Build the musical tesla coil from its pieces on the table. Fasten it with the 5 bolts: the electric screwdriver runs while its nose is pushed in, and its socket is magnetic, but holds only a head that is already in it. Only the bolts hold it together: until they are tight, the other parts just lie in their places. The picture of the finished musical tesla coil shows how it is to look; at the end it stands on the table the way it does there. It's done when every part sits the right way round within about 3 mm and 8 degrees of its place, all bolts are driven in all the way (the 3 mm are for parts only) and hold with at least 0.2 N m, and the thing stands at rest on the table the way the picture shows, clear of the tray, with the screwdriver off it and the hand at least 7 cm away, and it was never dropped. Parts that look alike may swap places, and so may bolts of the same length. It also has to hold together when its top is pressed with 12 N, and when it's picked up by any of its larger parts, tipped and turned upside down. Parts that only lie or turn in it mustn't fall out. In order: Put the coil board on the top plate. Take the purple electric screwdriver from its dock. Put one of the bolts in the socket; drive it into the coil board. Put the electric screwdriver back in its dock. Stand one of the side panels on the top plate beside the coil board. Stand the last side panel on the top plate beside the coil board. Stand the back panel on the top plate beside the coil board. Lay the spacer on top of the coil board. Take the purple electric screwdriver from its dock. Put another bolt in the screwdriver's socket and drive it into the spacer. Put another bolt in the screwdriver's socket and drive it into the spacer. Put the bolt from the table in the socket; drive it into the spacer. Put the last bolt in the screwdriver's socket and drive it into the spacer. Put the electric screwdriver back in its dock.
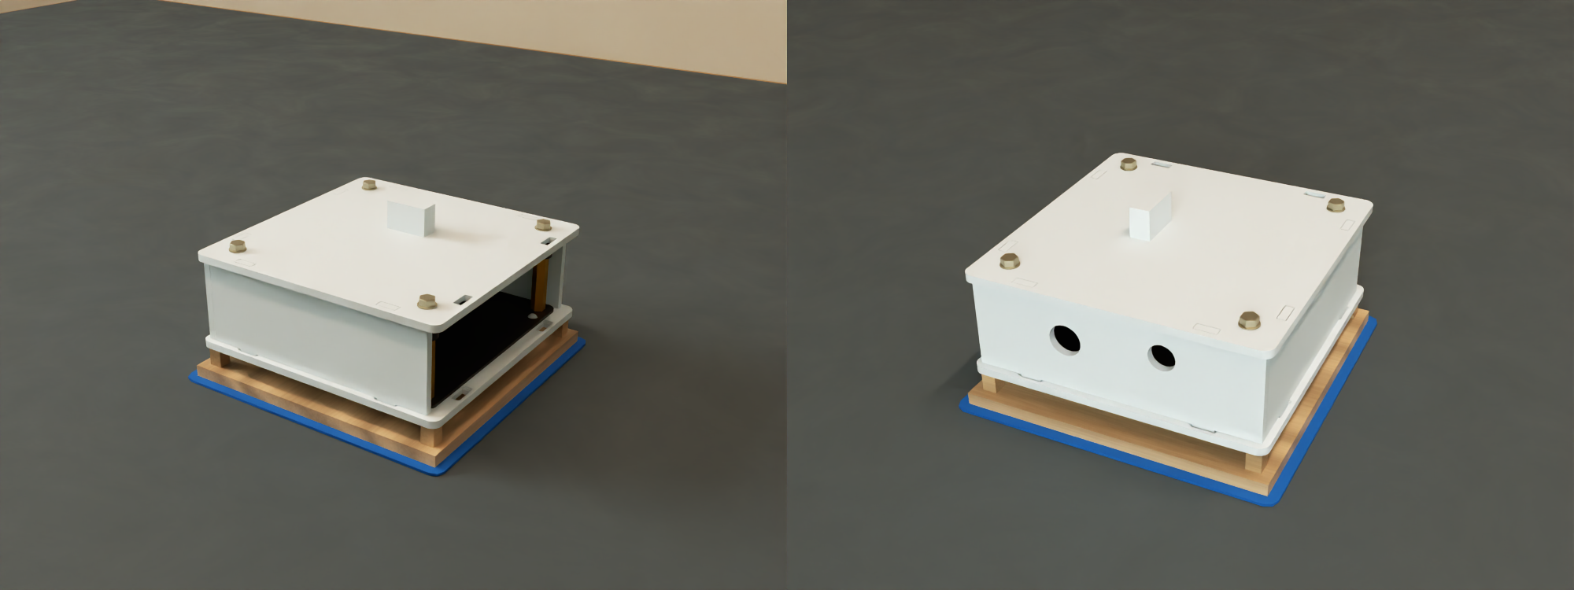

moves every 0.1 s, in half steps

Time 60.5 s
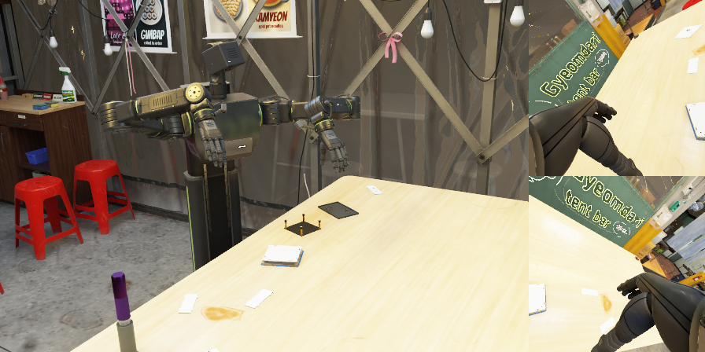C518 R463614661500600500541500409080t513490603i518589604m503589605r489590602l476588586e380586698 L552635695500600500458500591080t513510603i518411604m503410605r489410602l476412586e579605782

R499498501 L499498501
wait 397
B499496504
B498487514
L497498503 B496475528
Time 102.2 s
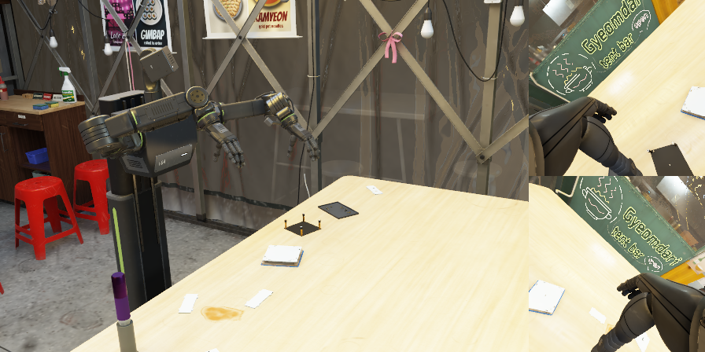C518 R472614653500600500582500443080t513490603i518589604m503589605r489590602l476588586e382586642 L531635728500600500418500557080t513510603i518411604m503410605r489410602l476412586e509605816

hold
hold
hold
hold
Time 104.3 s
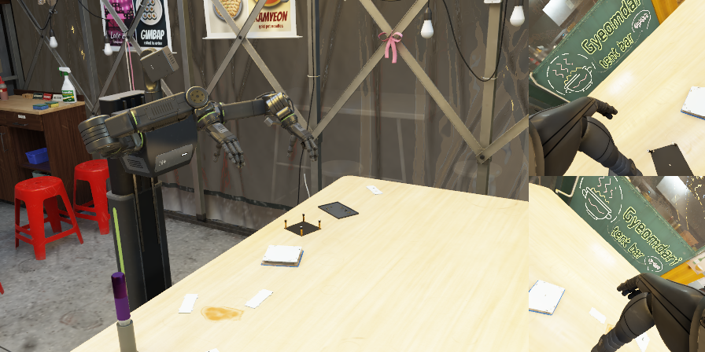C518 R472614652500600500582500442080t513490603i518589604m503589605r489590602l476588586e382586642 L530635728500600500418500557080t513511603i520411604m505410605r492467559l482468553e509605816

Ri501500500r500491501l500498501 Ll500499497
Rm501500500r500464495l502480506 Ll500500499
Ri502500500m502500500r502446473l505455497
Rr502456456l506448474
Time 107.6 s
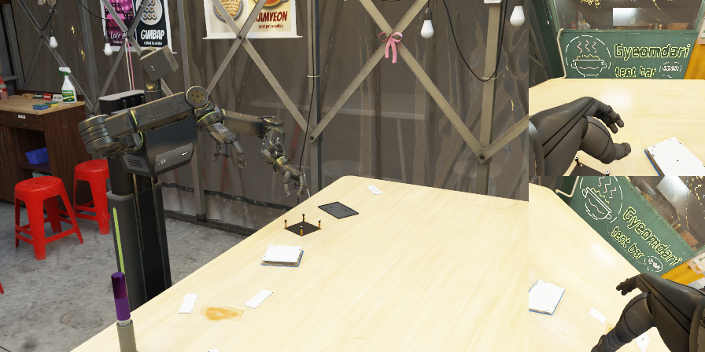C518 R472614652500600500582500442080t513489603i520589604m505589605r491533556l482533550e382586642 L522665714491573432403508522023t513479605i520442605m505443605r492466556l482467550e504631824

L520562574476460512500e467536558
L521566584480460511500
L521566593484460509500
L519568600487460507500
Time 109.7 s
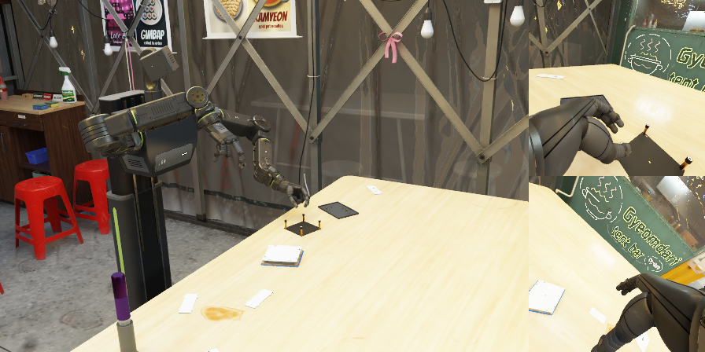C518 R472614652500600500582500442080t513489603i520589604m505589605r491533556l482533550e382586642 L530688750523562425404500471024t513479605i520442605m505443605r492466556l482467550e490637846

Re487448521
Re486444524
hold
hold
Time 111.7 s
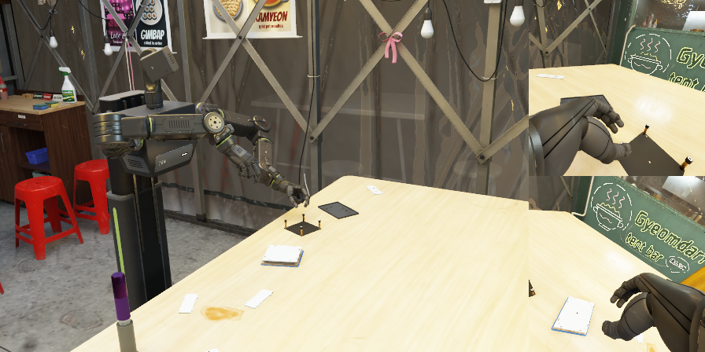C518 R487635668510597522586503449027t513519605i520559606m505561605r491533556l482533550e390584644 L530688750523562425404500471024t513479605i520442605m505443605r492466556l482467550e490637846

R560592567530490485500t500499500i500498500m500499500
R557592567530490485500t501508498i500494499m500494499r500501498l501500499
R557590567530492483500t501518495i499490497m500490497r500500497l501500498
R557592567530492483500t500501500i500501500m500499500r500500499l501500500
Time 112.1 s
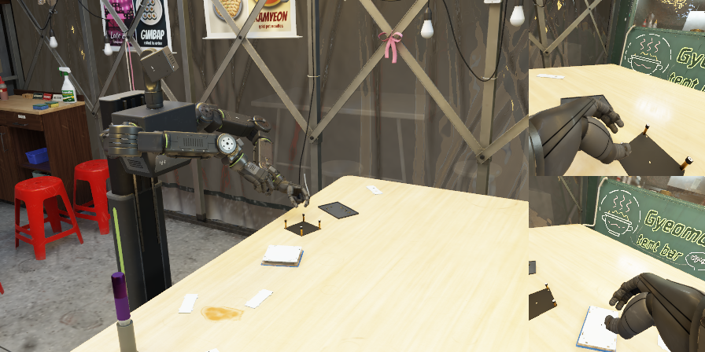C518 R497649679516591538589504454010t513530602i519551604m505553604r492534554l482533549e399593644 L530688750523562425404500471024t513479605i520442605m505443605r492466556l482467550e490637846

R557594567530492483500r500500501l500500501
R559594568529490484500l500500501
R560594570529490484500e564582525
R561596569529490484500
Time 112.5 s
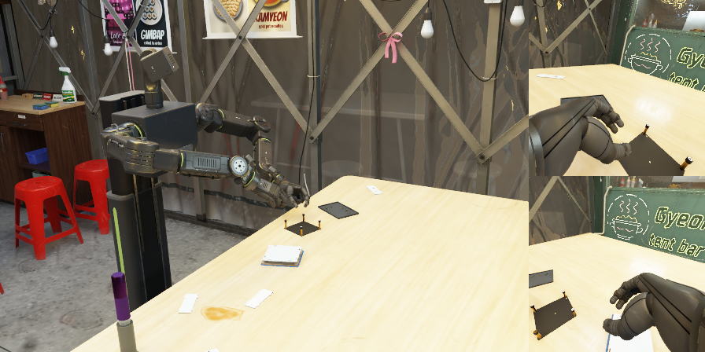C518 R507664690520583553591504460023t513521604i520557605m505557605r492534555l482533550e409605647 L530688750523562425404500471024t513479605i520442605m505443605r492466556l482467550e490637846

R561596566529492484500
R560594564529492484500
R557590564527492485500
R552582558526492487500
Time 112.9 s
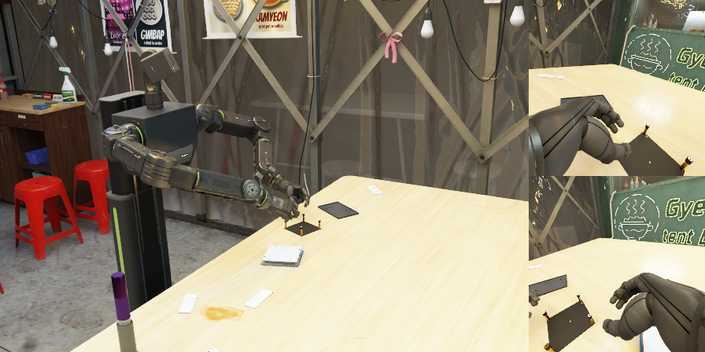C518 R517678701522572566594503465024t513521604i520557605m505558605r492534555l482533550e419618653 L530688750523562425404500471024t513479605i520442605m505443605r492466556l482467550e490637847

R549572553523494487500e546580558
R541558541517498486500e520608550
R532546528515500489500
R518532516510500493500
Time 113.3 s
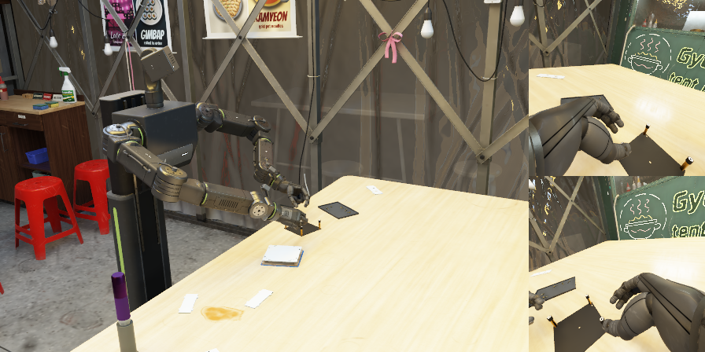C518 R524687708524563574595501468024t513521604i520557605m505558605r492534555l482533550e424632661 L530688750523562425404500471024t513479605i520442605m505443605r492466556l482467550e490637846

hold
hold
hold
hold
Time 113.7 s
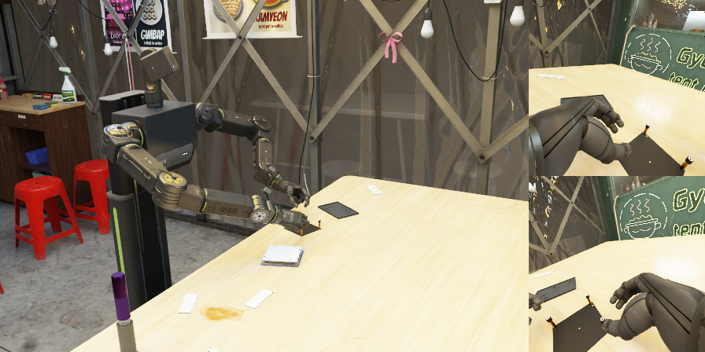C518 R525689709525562575595501468024t513521604i520557605m505558605r492534555l482533550e424638663 L530688750523562425404500471024t513479605i520442605m505443605r492466556l482467550e490637846

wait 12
R497500503 L499500499
R500504506 L499504499
R501512513 L499512499
R504524519 L500524497500498500500
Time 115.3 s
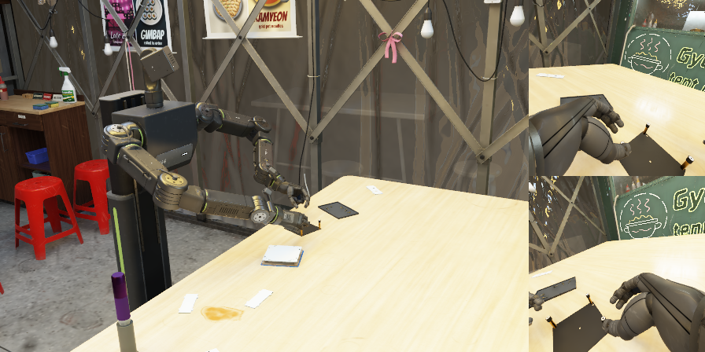C518 R525690710525562575595501468024t513521604i520557605m505558605r492534555l482533550e424639664 L530690750523562425404500471024t513479605i520442605m505443605r492466556l482467550e490637846

R506534527500498500500 L502536496
R509538533 L503542492500498500500
R509540533 L503542489500498500500
R508534529 L503534486
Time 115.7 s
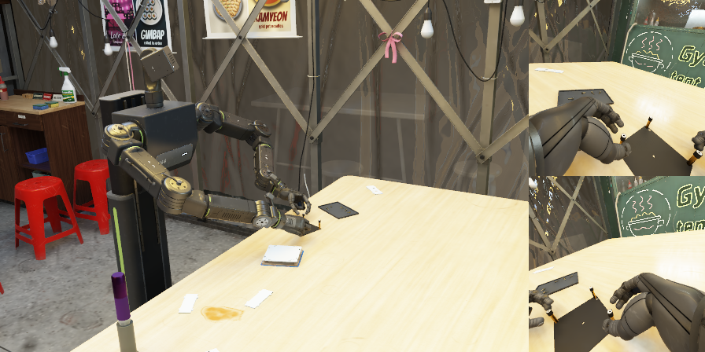C518 R527696714524562575595501469024t513521604i520557605m505558605r492534555l482533550e426645669 L531696749523561425405500470024t513479605i520442605m505443605r492466556l482467550e490641844

R505528520499500499500 L502526487
R502518514 L500518489
R500510511 L500512492
hold
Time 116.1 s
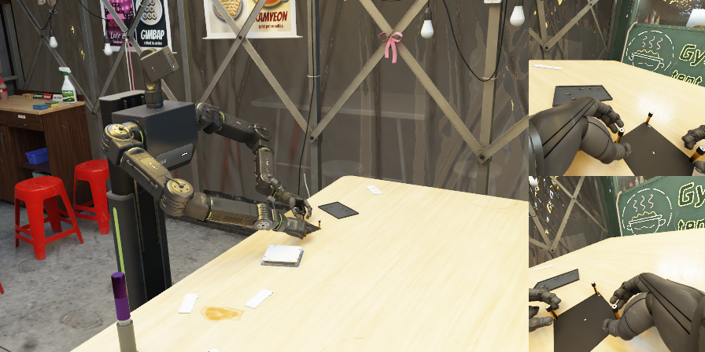C518 R528699717524562575595500469024t513521604i520557605m505558605r492534555l482533550e427648673 L532699747524561425405500470024t513479605i520442605m505443605r492466556l482467550e490644841

R498502504
hold
hold
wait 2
Rt500503500i500496500m500497500 Lt500496500i500503500m500503500
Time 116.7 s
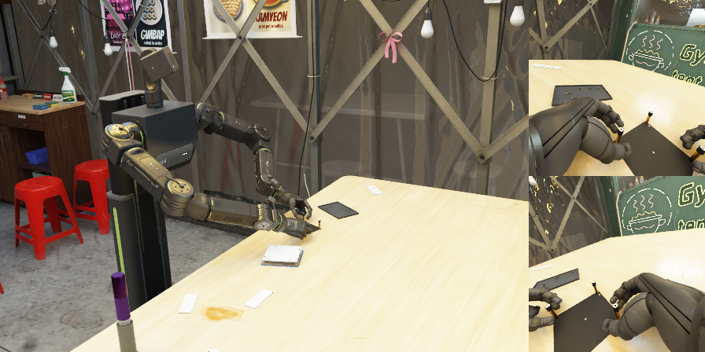C518 R528700717524562575595500469024t513521604i520557605m505558605r492534555l482533550e427648674 L532700747524561425405500470024t513479605i520442605m505443605r492466556l482467550e490645841

Rt500505500i500495500m500495500 Lt500494500i500504500m500505500
Ri500494500m500495500 Li500504500m500505500
Rt500504500i500494500m500495500 Lt500495500i500505500m500505500
Rt500504500i500494500m500495500 Lt500495500i500504500m500505500
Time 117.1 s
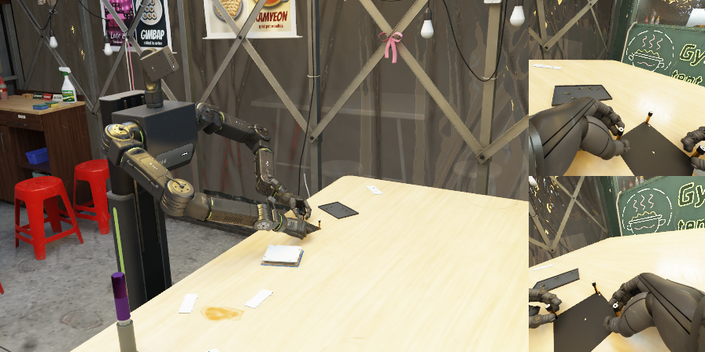C518 R528700717524562575595500469013t513526604i520551606m505552605r492534555l482533550e427648674 L532700747524561425405500470013t513473605i520447605m505448605r492466556l482467550e490645841

Rt500504500i500494500m500495500 Li500505500m500505500
Rt500504500i500494500m500495500 Lt500495500i500505500m500505500
Rt500504500i500494500m500495500 Lt500495500i500505500m500505500
Rt500504500m500495500 Lt500495500i500505500m500506500
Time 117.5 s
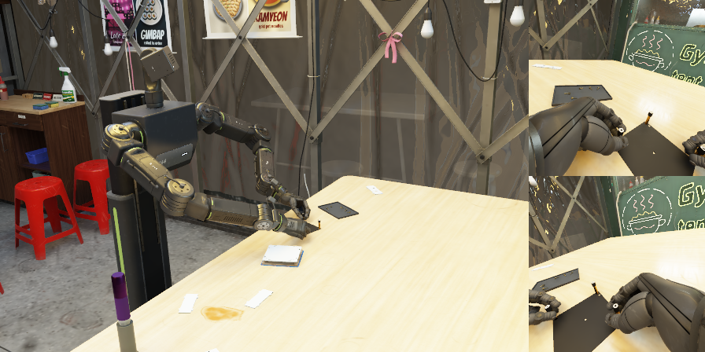C518 R528700717524562575595500469002t513530604i520545606m505546606r492534555l482533550e427648674 L532700747524561425405500470003t513468605i520453605m505453606r492466556l482467550e490645841

Rt499504500m500495500 Lt500500499i500505500m500500499
Rt499504500 L497498500t500496498i500501499m500503498
Rt500502499i499497499m500499499 Lt500491497i499501499m500504497r500500498l500500498
Rt501506498i499495498m500498498r500500498l500500499 Ll501500498
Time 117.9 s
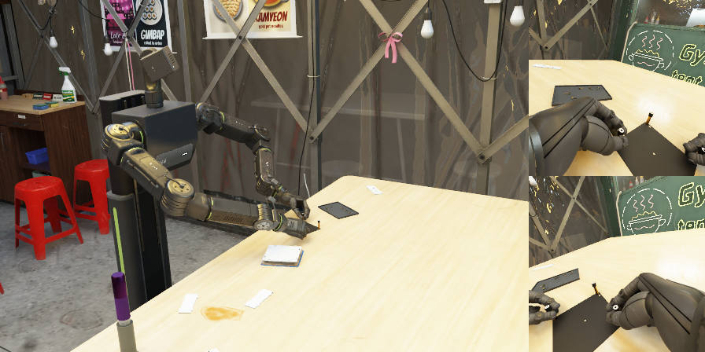C518 R528700717524562575595500469000t513532605i520543606m505543606r492534555l482533550e427648674 L532700747524561425405500470001t513468605i520456605m505454605r492466556l482467550e490645841

Rl500500498 Lt500492498r500500497
Rt501507498m500496499r500500497 Ll501500498
Rt500506498m499496499l501500498 Lr500500498l500500498
Rr500500498l501500498 Lr500500498l500500498
Rr500500498
Rl500500498 Lr500499498l500499499
Rr500501498l500501499 Ll500499499
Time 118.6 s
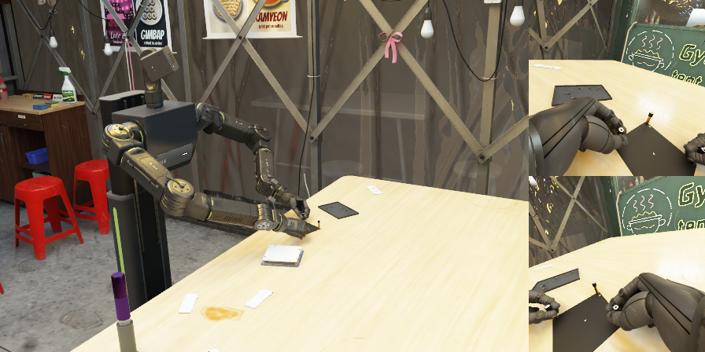C518 R528700717524562575595500469000t513533604i520540605m505542606r492534551l482533546e427648674 L532700747524561425405500470000t513467605i520455605m506454605r492466551l482467546e490645841

Rl500501499
Rl500501499
Rr500501499
hold
hold
Rm500496497
hold
hold
hold
Lm499505498
hold
hold
hold
hold
hold
hold
hold
Rm500496498
hold
Lt499493498
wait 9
Ri499498499
hold
Ri499496499
hold
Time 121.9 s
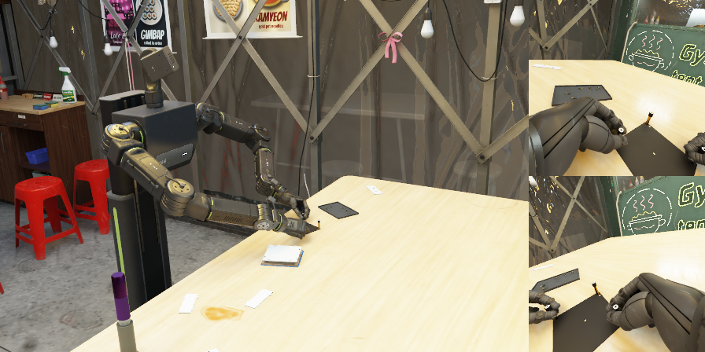C518 R528700717524562575595500469000t513534604i520541605m506542605r492535549l482534545e427648674 L532700747524561425405500470000t513467605i519455605m505454606r492466550l482466545e490645841

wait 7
Rm499497499 Lt500492497
hold
Rt501506498
hold
hold
hold
Rm500498498
hold
hold
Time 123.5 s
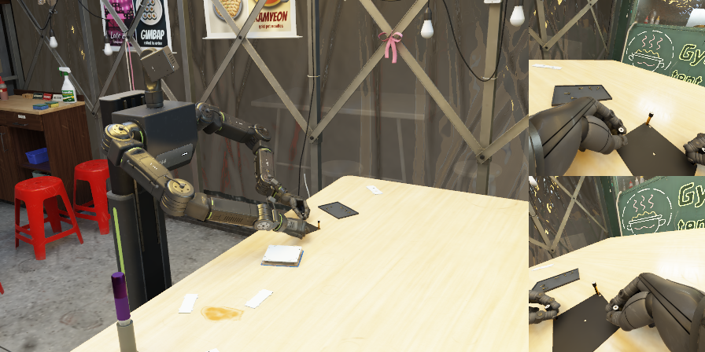C518 R528700717524562575595500469000t513533604i520540605m505542605r492535549l482534545e427648674 L532700747524561425405500470000t513467605i520455605m505454606r492466550l482466545e490645841

Rt500506498
Ri498496498
hold
hold
Rm500497499
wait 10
Lt499493498
hold
hold
hold
hold
Re504492499
Re507486496
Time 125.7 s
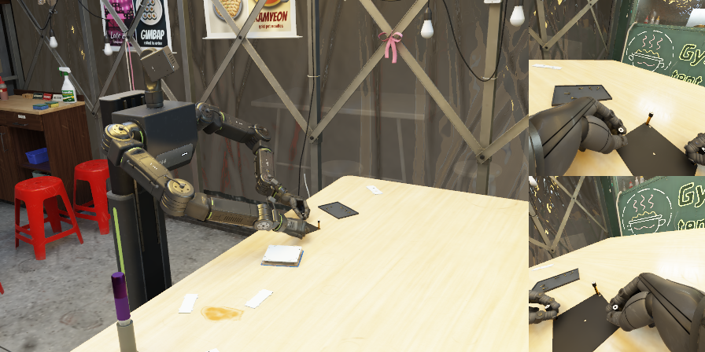C518 R528700717524562575595500469000t512533604i520539604m505542605r492535549l482534545e427648674 L532700747524561425405500470000t513467605i519455605m505454606r492466550l482466545e490645841

R496494498 L499496501
R496490498e509482495 L497492503
R499476499 L497478503
R499462499 L499462501
